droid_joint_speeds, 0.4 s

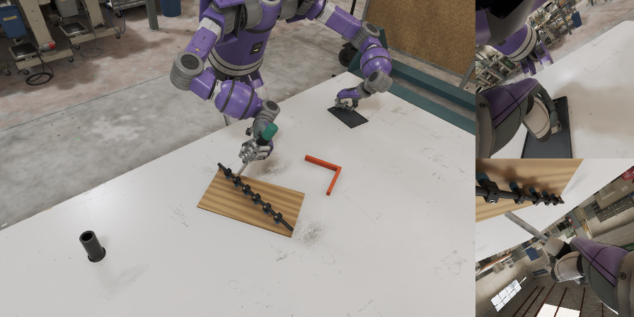R joints 106 55 -104 103 -14 -98 -2, 578 -425 963, 16 -95 28, 95 6 -32, 0, tips 35 64 103, 20 37 69, 6 36 68, -9 33 62. L joints 83 47 -69 89 98 -104 -121, 397 223 758, -3 -1 -100, 95 30 -3, 0, tips 18 -39 104, 19 -55 106, 7 -43 72, -10 -40 63. Torso joints 371. Base. Camera 1149 -800 1596, -61 39 -69, 53 85 1

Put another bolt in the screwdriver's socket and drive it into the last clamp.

[0.00, 0.00, 0.00, 0.00, 0.00, 0.00, 0.00, 1.00, 0.000, 0.000, 0.000, 0.000, 0.000, 0.000, 0.000, 0.000, 0.000, 0.000, 0.000, 0.000, 0.02, -0.04, 0.00, -0.11, -0.02, -0.02, -0.07, 1.00, 0.000, -0.005, -0.001, -0.001, 0.006, 0.001, 0.000, 0.000, -0.012, 0.000, 0.000, -0.011, 0.000, 0.000, 0.000, 0.000]
